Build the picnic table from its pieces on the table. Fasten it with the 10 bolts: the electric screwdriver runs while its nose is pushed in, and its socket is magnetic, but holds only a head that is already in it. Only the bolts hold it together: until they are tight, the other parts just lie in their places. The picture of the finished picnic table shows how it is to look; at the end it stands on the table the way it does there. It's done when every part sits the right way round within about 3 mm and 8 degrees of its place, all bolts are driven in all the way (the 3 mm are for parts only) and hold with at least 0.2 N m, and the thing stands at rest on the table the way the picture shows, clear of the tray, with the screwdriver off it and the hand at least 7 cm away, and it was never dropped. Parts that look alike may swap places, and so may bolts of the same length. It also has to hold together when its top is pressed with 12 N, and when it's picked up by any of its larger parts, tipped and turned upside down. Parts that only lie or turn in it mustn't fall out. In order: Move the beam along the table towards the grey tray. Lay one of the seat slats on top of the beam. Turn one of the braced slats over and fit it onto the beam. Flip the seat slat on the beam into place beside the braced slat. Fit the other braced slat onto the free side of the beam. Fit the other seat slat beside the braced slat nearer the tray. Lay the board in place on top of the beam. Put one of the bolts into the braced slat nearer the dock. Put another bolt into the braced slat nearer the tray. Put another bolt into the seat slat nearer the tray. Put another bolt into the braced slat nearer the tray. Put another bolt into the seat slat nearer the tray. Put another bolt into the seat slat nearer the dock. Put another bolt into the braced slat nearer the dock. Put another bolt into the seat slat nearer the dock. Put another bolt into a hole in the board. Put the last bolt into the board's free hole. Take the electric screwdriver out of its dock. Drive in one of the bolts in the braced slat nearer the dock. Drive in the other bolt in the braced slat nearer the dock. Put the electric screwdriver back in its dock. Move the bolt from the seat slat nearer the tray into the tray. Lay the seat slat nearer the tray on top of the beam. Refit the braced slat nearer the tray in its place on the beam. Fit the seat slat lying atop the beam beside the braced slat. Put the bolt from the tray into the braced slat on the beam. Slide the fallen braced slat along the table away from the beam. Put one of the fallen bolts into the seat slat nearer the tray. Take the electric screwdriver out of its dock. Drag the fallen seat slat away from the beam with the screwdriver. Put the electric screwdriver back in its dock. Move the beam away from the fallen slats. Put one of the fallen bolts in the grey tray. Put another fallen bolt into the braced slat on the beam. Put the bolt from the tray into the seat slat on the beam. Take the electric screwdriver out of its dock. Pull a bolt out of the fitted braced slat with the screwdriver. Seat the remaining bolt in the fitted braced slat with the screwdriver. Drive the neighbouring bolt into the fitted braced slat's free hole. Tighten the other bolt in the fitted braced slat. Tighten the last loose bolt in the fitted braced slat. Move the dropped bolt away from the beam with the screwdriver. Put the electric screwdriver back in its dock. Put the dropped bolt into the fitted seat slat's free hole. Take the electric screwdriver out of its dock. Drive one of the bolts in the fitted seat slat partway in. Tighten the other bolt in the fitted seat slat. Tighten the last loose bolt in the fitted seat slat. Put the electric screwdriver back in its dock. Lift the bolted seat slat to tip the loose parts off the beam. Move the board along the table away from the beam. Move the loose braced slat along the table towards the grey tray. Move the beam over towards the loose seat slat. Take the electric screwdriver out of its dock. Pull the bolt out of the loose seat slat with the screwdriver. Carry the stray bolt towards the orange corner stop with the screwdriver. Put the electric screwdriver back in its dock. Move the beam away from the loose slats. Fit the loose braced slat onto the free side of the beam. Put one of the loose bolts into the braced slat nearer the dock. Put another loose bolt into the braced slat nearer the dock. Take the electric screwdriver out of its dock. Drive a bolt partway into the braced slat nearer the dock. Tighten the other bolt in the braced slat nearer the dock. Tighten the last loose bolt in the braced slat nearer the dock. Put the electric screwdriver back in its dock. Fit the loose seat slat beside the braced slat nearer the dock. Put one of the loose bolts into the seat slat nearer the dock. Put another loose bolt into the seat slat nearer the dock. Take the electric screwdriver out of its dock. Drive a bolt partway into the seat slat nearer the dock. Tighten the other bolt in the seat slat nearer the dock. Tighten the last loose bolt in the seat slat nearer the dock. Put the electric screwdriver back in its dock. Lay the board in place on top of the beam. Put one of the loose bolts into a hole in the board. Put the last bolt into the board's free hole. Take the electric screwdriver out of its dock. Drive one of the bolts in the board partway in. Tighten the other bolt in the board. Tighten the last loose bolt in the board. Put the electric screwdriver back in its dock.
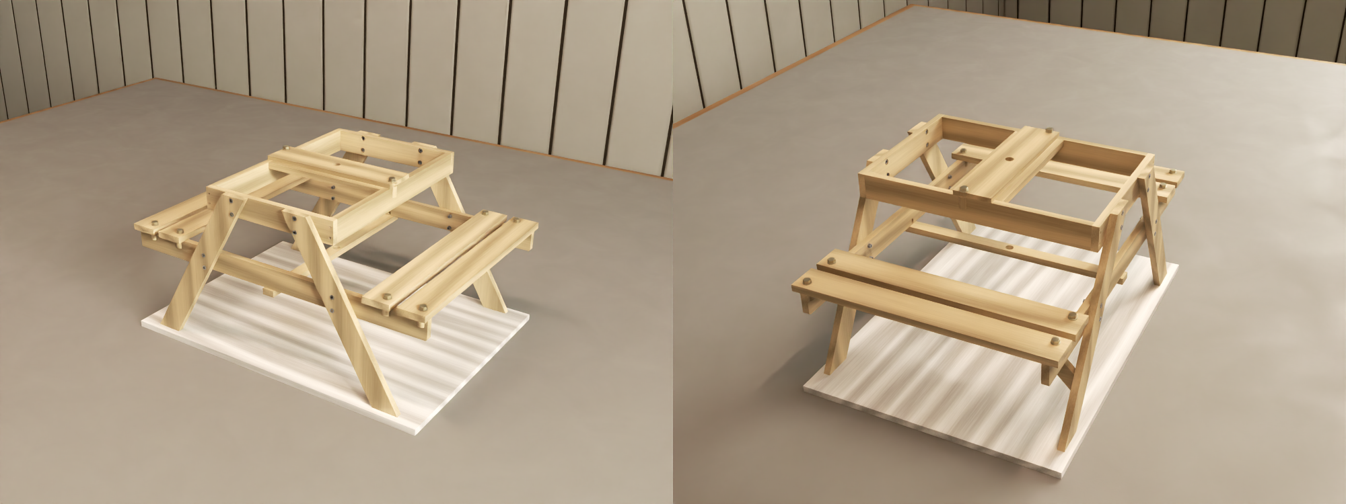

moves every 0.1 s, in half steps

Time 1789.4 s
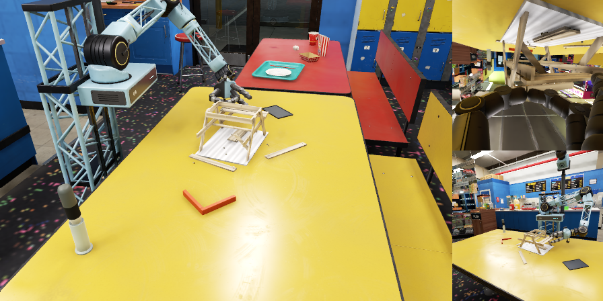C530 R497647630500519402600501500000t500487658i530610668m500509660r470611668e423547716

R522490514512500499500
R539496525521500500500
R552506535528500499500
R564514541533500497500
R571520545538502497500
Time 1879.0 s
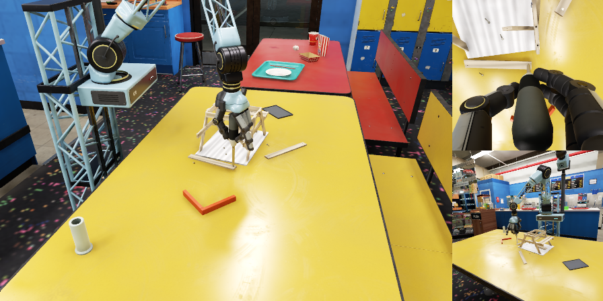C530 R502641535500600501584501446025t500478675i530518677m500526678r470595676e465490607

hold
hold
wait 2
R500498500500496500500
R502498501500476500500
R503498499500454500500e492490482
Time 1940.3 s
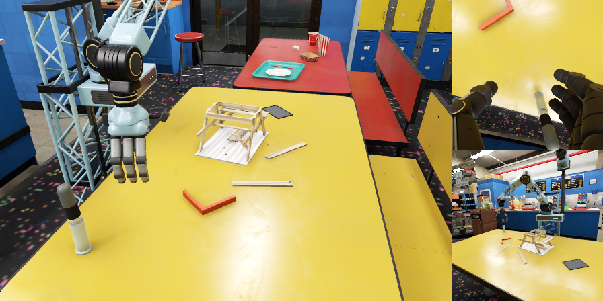C530 R438623456500600496506496400092t500436676i530551678m500552678r470551678e458496556

R585528541500508500500t500510500i500488500m500488500r500488500
R585526541500510500500t500511500i500488500m500488500r500488500
R585528541498510499500t500511500i500488500m500488500r500488500
R584528543498510499500t500510500i500488500m500488500r500488500e539520546
R582526546500510500500t500510500i500488500m500488500r500488500
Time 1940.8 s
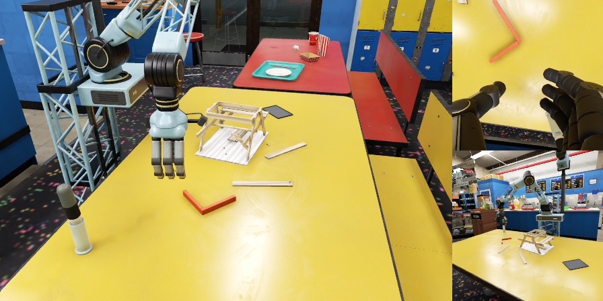C530 R461630467500600495496495400061t500450676i530533678m500534678r470533678e469501568

R583528544500510500500t500511500i500488500m500488500r500489500
R585532541498508499500t500512500i500489500m500488500r500489500
R585530541498508499500t500512500i500494500m500489500r500489500e535530544
R585528541500510500500t500512500i500494500m500494500r500494500
R586528544500510500500t500512500i500495500m500496500r500496500
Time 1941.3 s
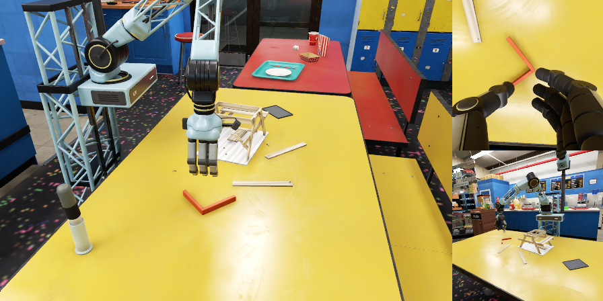C530 R484638479498600495487495401030t500466676i530521679m500519679r470519678e479509580

R586530544498510499500t500512500
R586530544498510499500t500512500e532536542
R585534541500508500500t500506498i500496499m500496499r500495499
R586534539500508500500t500513495i500492497m500491497r500491497
R586532539499510497500t500517492i500490496m500489496r500489496e529540536
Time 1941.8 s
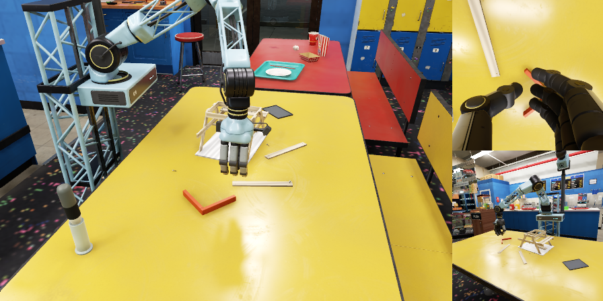C530 R508647490497600494479494402008t500482673i530513677m500513677r470513677e487519591

R587530542499510497500t500511495i500494497m500494497r500494497
R587530542498510499500t500496504i500506502m500507502r500507502
R587530540498510499500
R588532543498508499500t500492505e524550531
R588534543500508500500
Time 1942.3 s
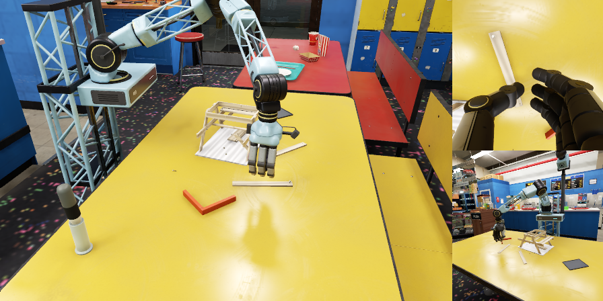C530 R531656501497600493470493405012t500482676i530516678m500517678r470517678e494532600

R590532544499510497500
R585530541499510497500
R573530537498508499500i500501500e517548518
R559530529500506500500
R543530521501504498500
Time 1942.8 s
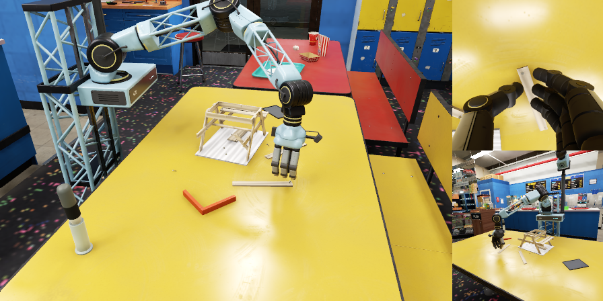C530 R550663511496600493463492407014t500481676i530517678m500518678r470517678e499545605

R525526509499504497500
R511518501
R503510499
hold
hold
